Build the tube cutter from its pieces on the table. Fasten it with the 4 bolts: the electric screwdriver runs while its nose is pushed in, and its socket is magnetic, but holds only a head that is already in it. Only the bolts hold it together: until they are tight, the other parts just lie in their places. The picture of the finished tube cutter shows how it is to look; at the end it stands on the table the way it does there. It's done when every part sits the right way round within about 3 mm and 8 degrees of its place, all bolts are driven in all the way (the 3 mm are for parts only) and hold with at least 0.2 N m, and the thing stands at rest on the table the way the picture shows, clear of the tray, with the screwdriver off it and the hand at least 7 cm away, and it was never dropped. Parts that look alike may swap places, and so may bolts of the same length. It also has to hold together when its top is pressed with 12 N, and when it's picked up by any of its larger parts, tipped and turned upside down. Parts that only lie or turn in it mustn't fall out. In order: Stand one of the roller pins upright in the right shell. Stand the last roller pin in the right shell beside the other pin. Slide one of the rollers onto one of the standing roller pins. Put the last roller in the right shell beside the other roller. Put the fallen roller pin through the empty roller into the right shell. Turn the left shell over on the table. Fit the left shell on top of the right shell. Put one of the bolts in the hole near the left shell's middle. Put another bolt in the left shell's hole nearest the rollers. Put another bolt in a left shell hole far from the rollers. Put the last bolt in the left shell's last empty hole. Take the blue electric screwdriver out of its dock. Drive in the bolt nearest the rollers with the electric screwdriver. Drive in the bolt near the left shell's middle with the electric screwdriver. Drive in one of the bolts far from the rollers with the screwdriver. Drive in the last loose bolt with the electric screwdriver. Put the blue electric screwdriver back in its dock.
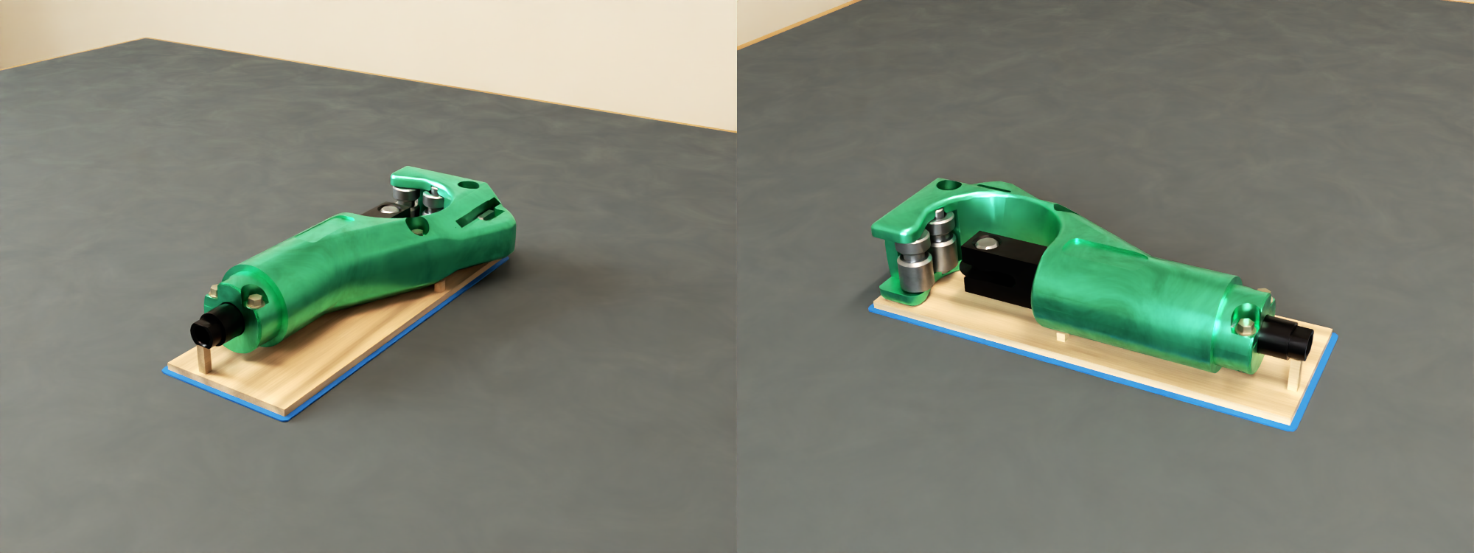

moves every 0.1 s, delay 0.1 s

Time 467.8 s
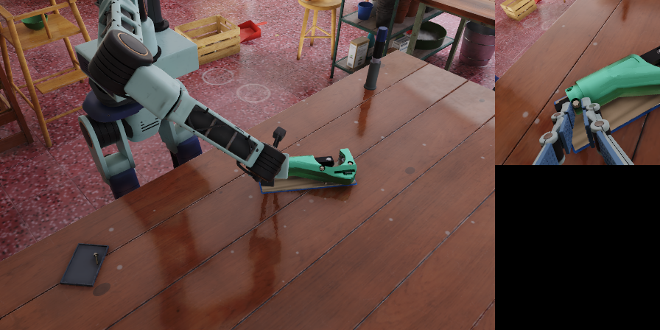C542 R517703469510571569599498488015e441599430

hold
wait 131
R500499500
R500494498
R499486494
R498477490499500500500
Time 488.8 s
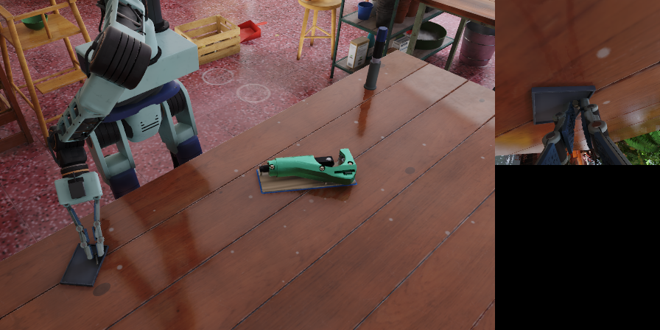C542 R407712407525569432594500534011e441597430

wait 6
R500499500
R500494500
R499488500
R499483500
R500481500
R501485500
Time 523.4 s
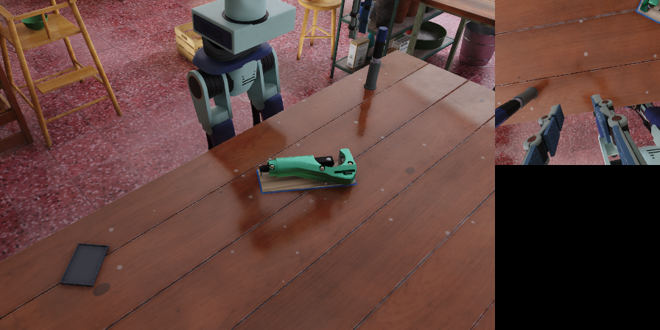C542 R590645571503600497431500427046e521519571

R536486536500502499500
R535488536
R533491536501501500500e529512495
R531497535502501501500
R526506529503501501500
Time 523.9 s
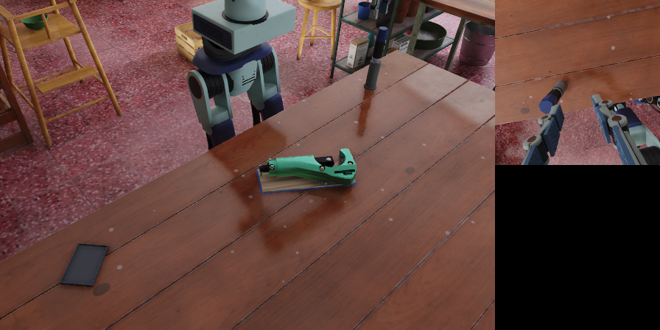C542 R607638589503600496430500429046e532523570

R519516522503501501500
R511521513502501501500
R506521507
R502518503501500500500
R501514501
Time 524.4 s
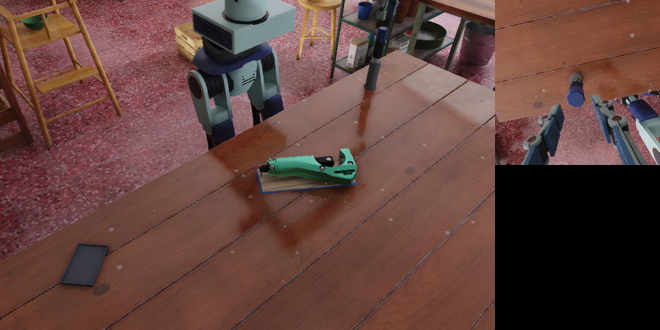C542 R616646599500600499428500430046e547531569

R501509500
R500504500
hold
hold
hold
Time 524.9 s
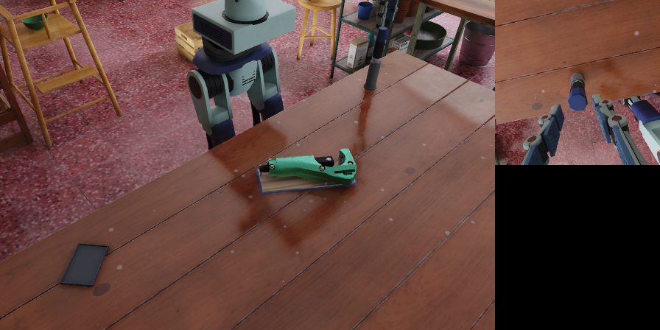C542 R616650600501600500428500430046e549532569

hold
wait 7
R500502500500500500496
R500507500
R500514500
R500521500500501500500
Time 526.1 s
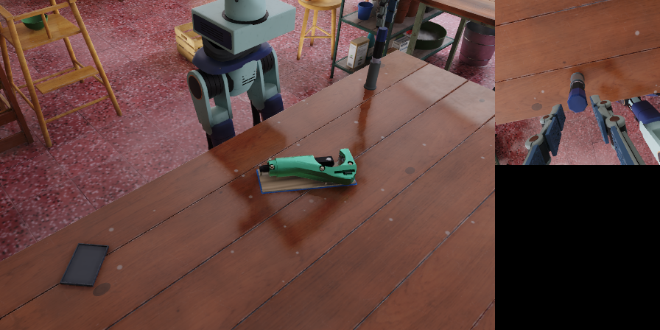C542 R616654599500600500428500430042e550533569

R500526500
R500530500500501500500
R500529501
R499526501e513512499
R499522501500501499500
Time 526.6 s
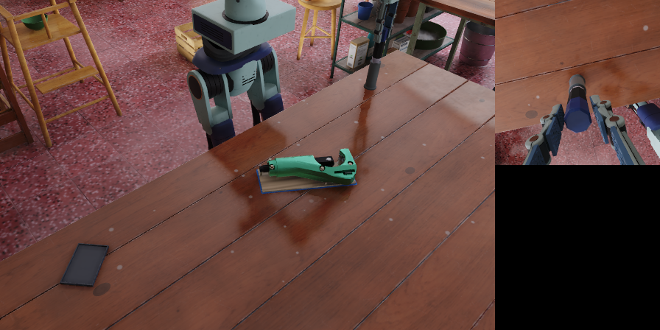C542 R616667600500600500427500431042e557538569

R500518500
R501513500
R500509501500500500500
R500505500
hold
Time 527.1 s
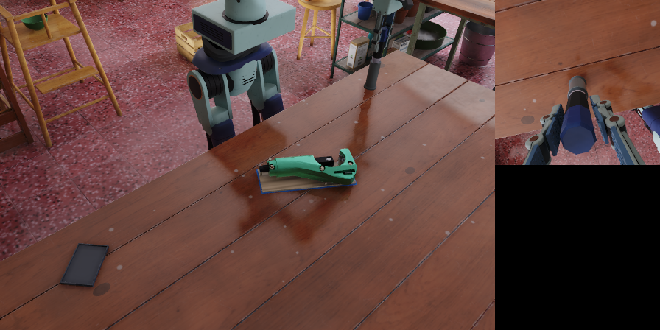C542 R616675600500600500427500432042e562543569

hold
R500500500500500500460
R500500500500500500460
R500500500500500500460
R500500500500500500469
hold
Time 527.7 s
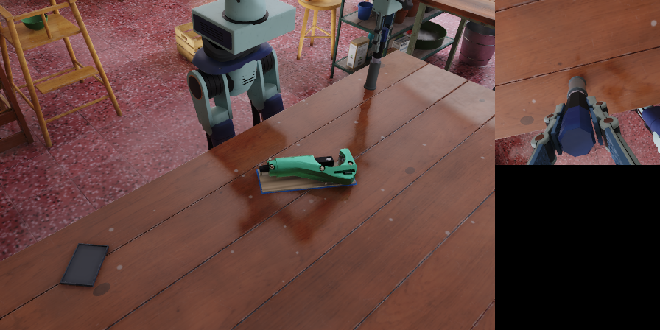C542 R616675600500600500427500432031e562543569

hold
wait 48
R500495500
R500488500
R501476500
R501465500
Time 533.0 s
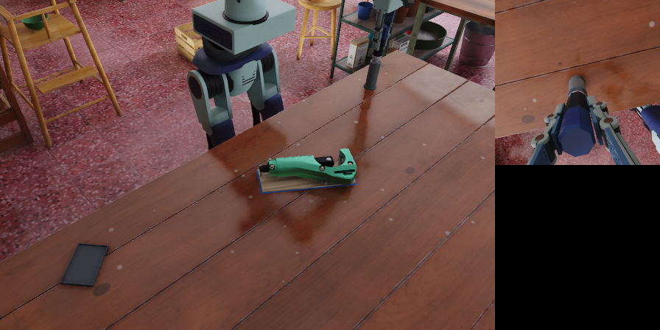C542 R616671600500600500427500432031e559540569

R501457500
R499453500
R498450497e475482497
R497450493
R493460480
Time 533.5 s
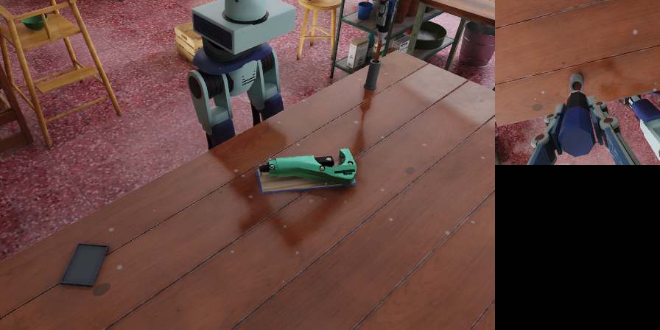C542 R615646598501600500427500432031e546530568

R487473465
R483486453
R484491449
R484494449
R483496451
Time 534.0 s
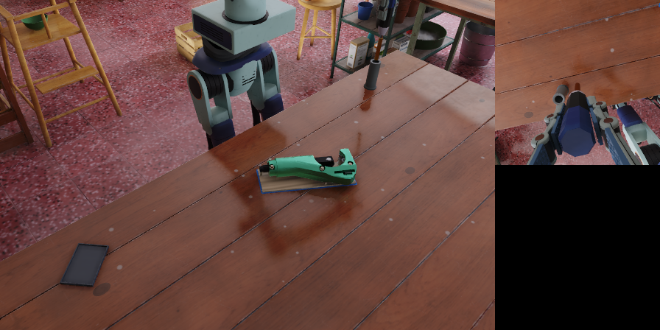C542 R608637578501600501427501432031e533525565

R483498451
R483499450
R483500449
R481501450e487499487
R481502450
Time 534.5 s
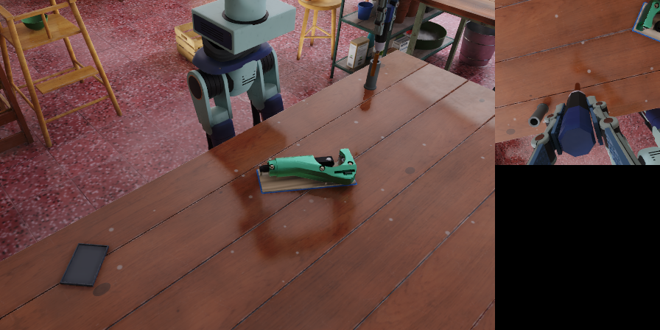C542 R598637548500600500427501432031e523522559

R483503450
R483505451
R482507451
R482507450
R484506450
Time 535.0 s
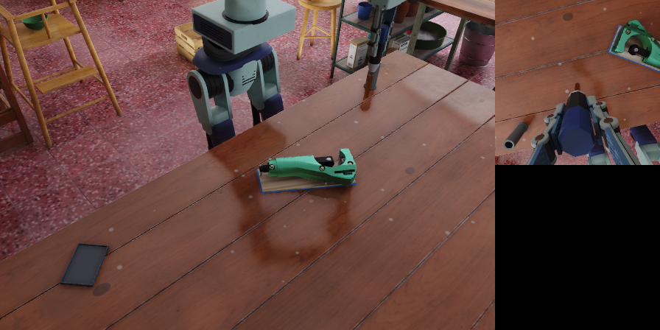C542 R588641521500600501427501432031e519524550

R485507450
R485508451
R484509452
R483510453
R484512456e494515475
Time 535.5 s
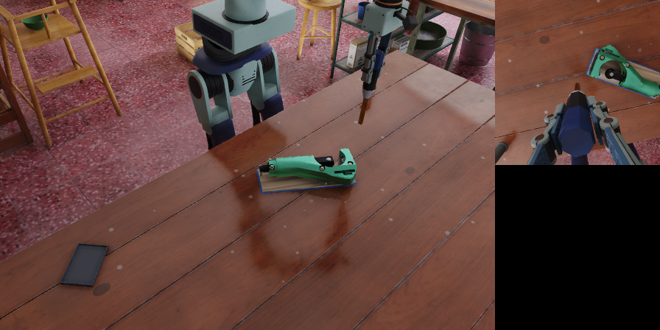C542 R580646495500600501427501432031e518531538

R485514460
R488515466
R490515471
R493515478
R496516486
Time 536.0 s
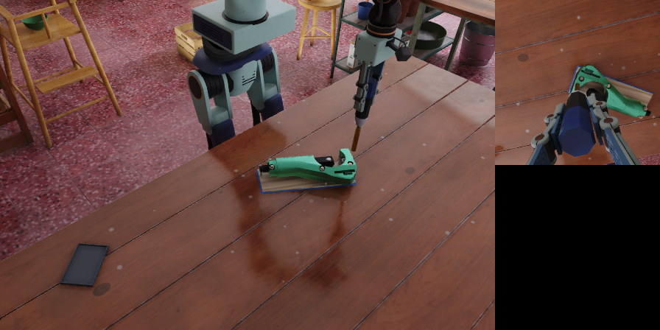C542 R574654478500600501427500432031e516538528

R498513493
R499510498
R500504500
R500501501
hold
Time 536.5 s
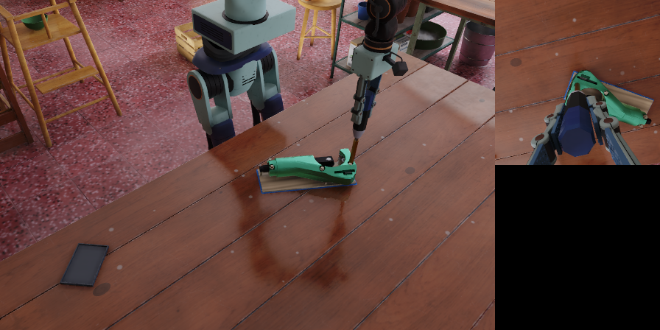C542 R573660475500600500427500432031e517541524

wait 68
R499499500
R499500500
R499502499
R499502500
R500502500
R500502500
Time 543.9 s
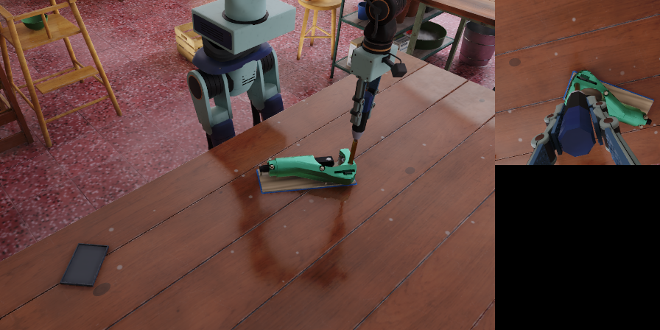C542 R573661475500600500427500432031e517542523

R500502500
R500502501
R500501501
R500502501
R500503500
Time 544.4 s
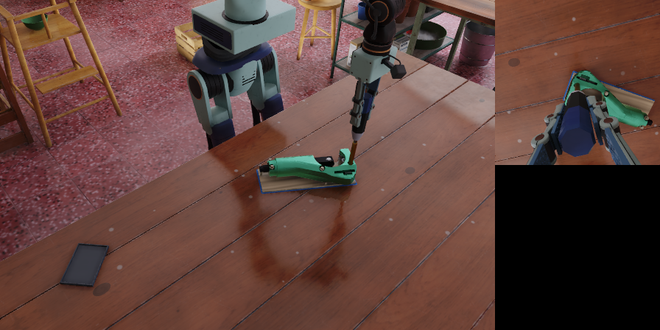C542 R573661475500600500427500432031e518542523

R499504500
hold
hold
R500503501
hold
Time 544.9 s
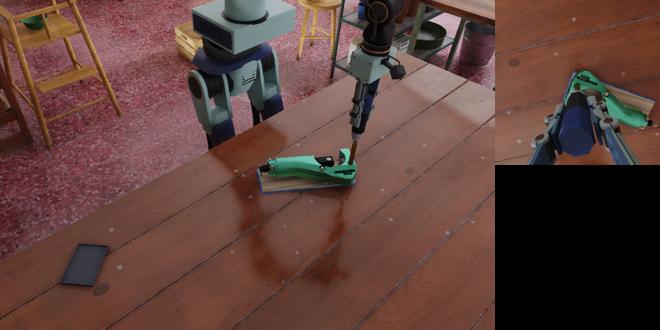C542 R573662475500600500427500432031e518542523

hold
hold
hold
hold
hold
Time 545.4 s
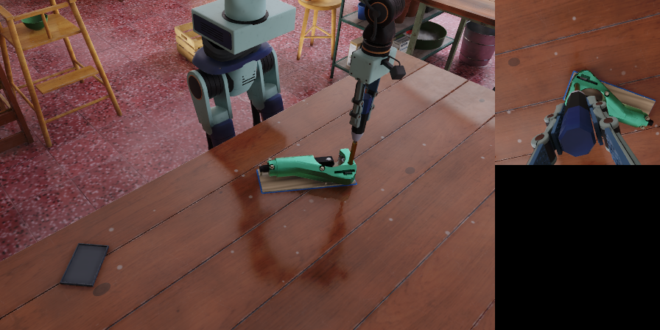C542 R573662475500600500427500432031e518542523

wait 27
R500501500
R499499500
R499498500
hold
R500500500
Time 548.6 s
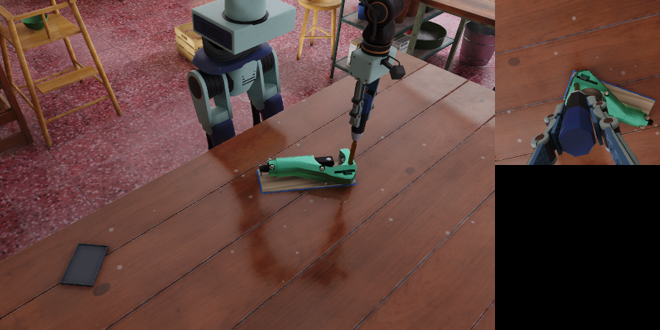C542 R572662475500600500427500432031e518542523

hold
R500501501
hold
R500502500
hold
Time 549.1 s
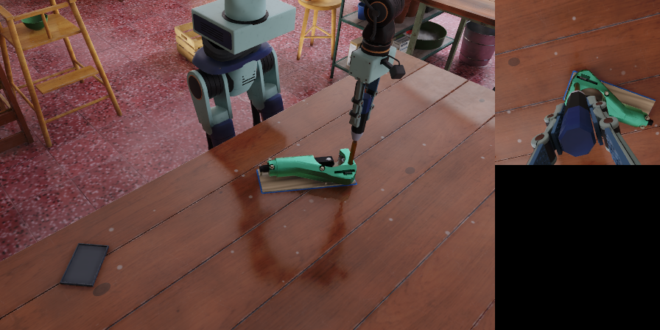C542 R572662475500600500427500432031e518542523

R500502500
hold
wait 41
R500503500
R500504500
R500504500
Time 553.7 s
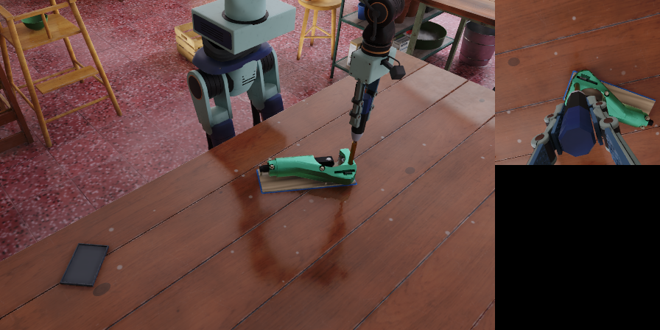C542 R572662475500600500427500432031e518542523

R500504500
hold
R500504499
R499504499
R499505500
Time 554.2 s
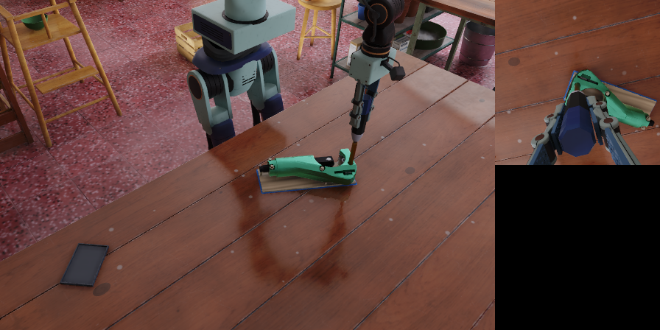C542 R573663475501600500427501432031e518542523

hold
hold
hold
hold
hold
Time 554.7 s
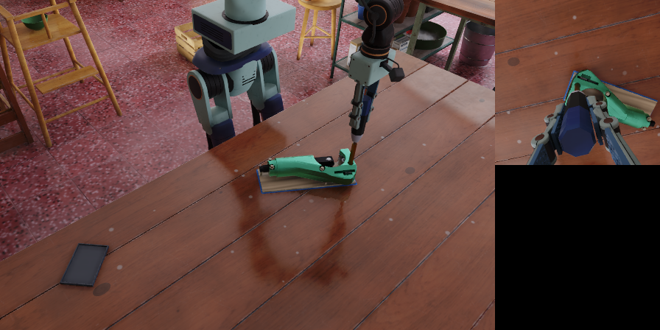C542 R572664476501600500427501432031e518543523

hold
Re512497506
hold
R500499500
R500497500
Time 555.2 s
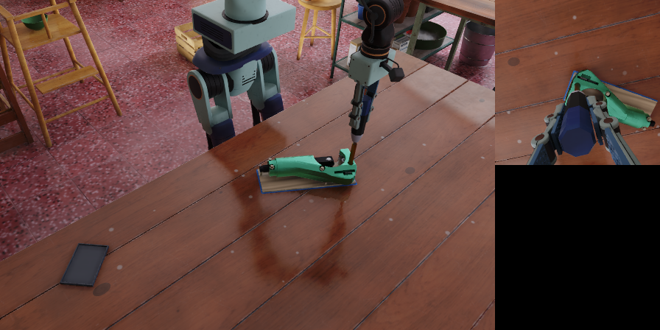C542 R573663476501600500427501432031e520541524

R499495500
R500493500
R500492500
R500493500
hold
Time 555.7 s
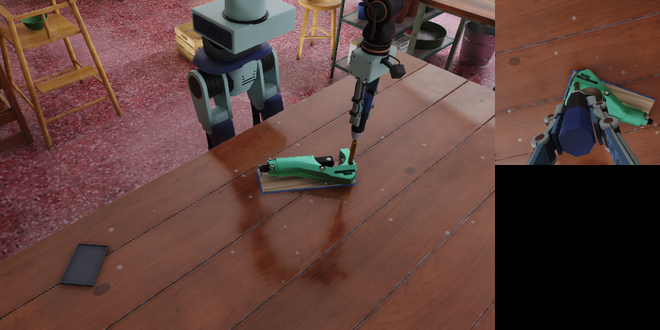C542 R572661476500600500427500432031e520541525

R500497500
hold
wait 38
R500499500
R501501500
R502502500
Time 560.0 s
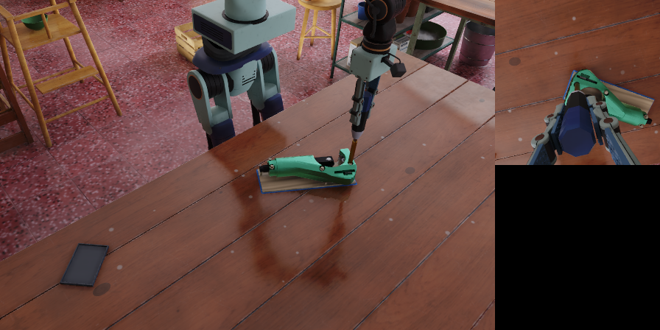C542 R573661475500600500427500432031e520540525

R501502501
R500501501
R499501500
R500501500
hold
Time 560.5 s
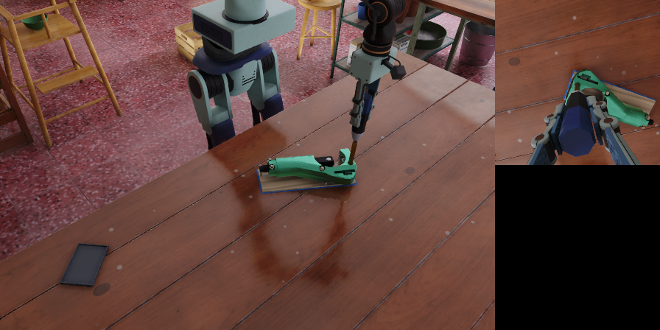C542 R573662476500600500427500432031e521541525

R500500500
hold
hold
hold
hold
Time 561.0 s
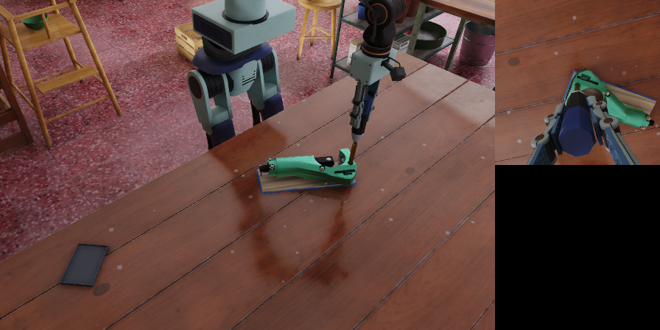C542 R573663476500600500427500432031e521541525

hold
R500499500
R500502500
R500505500
R500506500
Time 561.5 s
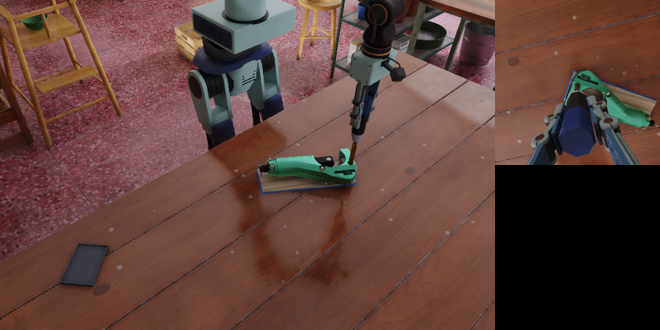C542 R573663476500600500427500432031e521542524

R499507500
R499505500
hold
hold
R500505500
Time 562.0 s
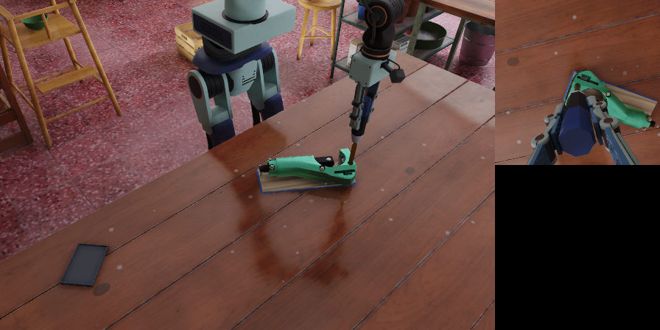C542 R573664475500600500427500432031e521542524

hold
hold
R499505501
hold
R499505500
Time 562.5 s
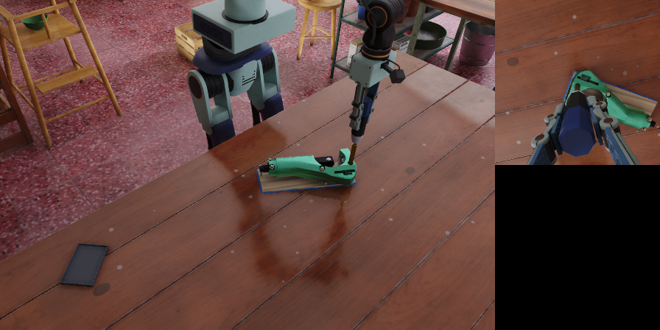C542 R573664476500600500427500432031e521542524

hold
R500505500
hold
R500505500
R499505500
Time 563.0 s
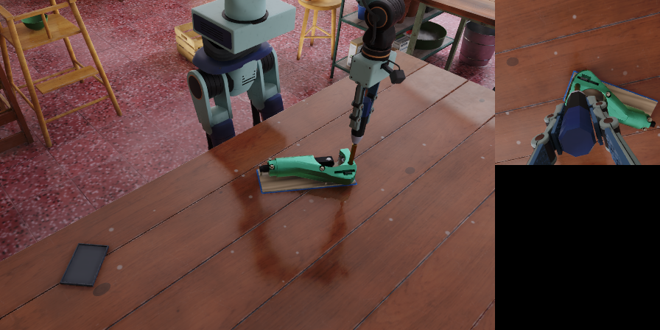C542 R573665476500600500427500432031e522542524

R499505500
hold
R500505500
hold
R499505500
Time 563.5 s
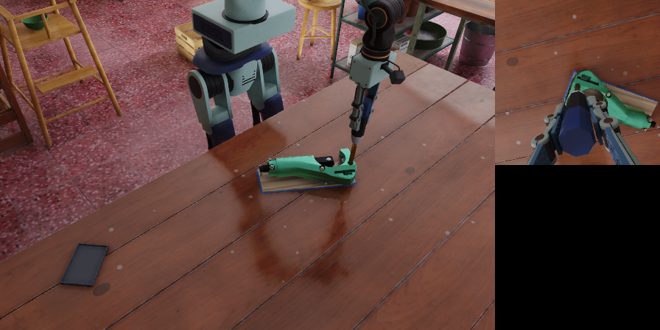C542 R573665475500600500427500432031e522543524

R499505500
hold
R500505500
hold
hold
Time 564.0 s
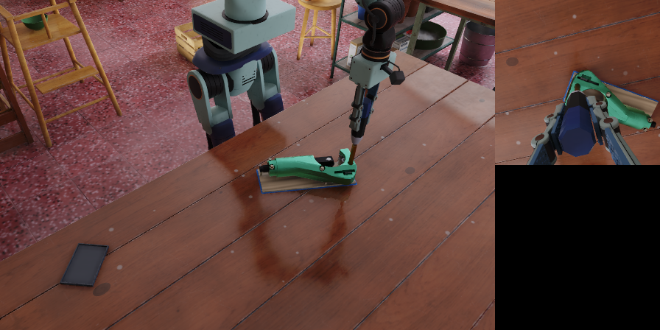C542 R573665475500600500427500432031e522543523

R499505500
hold
R499506500
hold
hold
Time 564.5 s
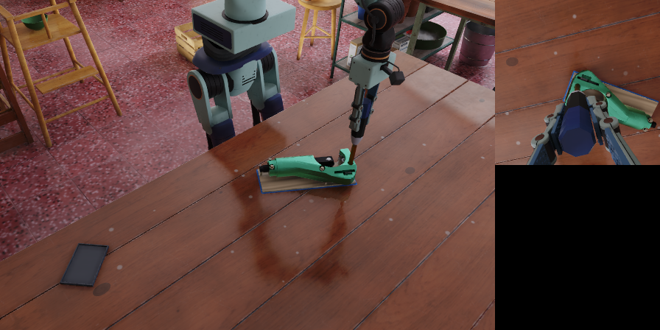C542 R573665475500600500427500432031e522543523

hold
hold
hold
hold
R500505500
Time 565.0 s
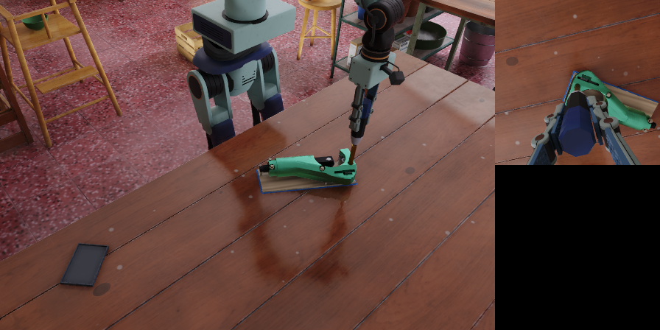C542 R573666476500600500427500432031e522543523

hold
hold
hold
R499506500
hold
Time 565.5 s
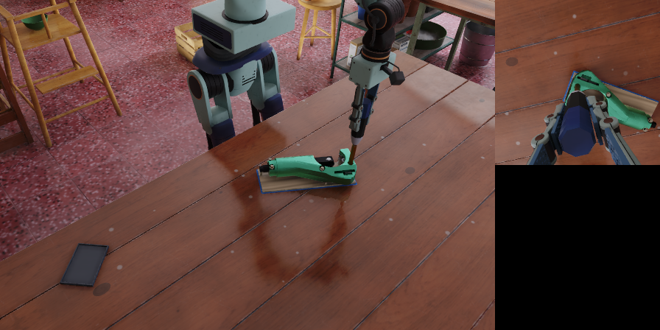C542 R573666476500600500427500432031e522543523

hold
R500505500
hold
hold
hold
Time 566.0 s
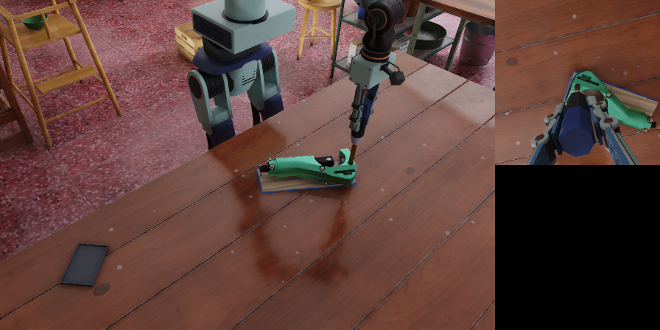C542 R573666476500600500427500432031e522543523

hold
hold
Re531495521
hold
hold
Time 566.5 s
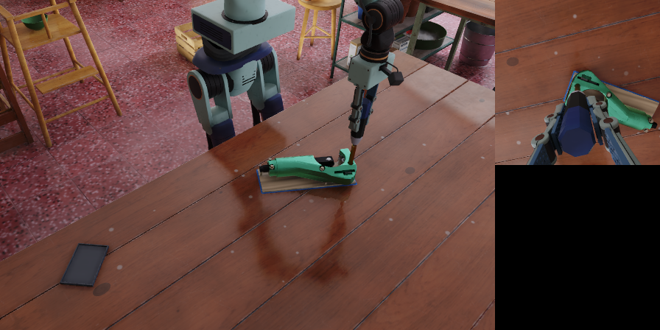C542 R573666475501600501427501432031e528541528

hold
hold
hold
hold
hold
